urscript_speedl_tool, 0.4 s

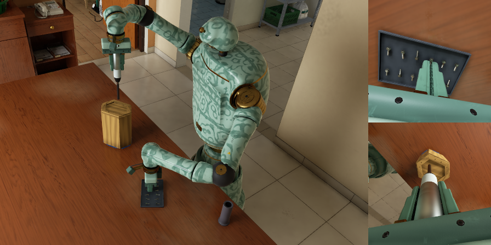R -216 694 1216, 0 100 0, -97 0 -25, 31. L -46 1113 936, 0 100 0, -10 0 100, 2. Base. Camera 1133, 6 62 78, 100 -9 0

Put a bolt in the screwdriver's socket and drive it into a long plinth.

speedl(in_tool([0.000, 0.000, 0.000, 0.00, 0.00, 0.00]), a=5) # right
rq_move(255) # right
speedl(in_tool([0.034, 0.042, -0.094, -0.38, 0.10, 0.38]), a=5) # left
rq_move(243) # left
set_base([0.000, 0.000, 0.000])
